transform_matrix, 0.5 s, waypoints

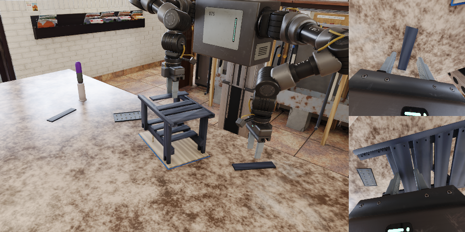R 458 38 228, 1 0 -100, 21 98 0, 37. L 342 385 77, 0 0 -100, -54 -84 0, 56. Base. Camera 1135 800 624, -60 -66 -44, -75 66 3
right matrix: -0.978 0.209 0.007 0.458 0.209 0.978 -0.002 0.038 -0.008 0.000 -1.000 0.228; gripper: 0.037
left matrix: 0.839 -0.544 0.004 0.342 -0.544 -0.839 -0.003 0.385 0.005 0.001 -1.000 0.077; gripper: 0.056
base: 0.000 0.000 0.000

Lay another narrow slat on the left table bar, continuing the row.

right matrix: -0.976 0.209 0.057 0.461 0.209 0.978 -0.008 0.037 -0.057 0.004 -0.998 0.209; gripper: 0.027
left matrix: 0.839 -0.544 0.004 0.342 -0.544 -0.839 -0.003 0.384 0.005 0.000 -1.000 0.077
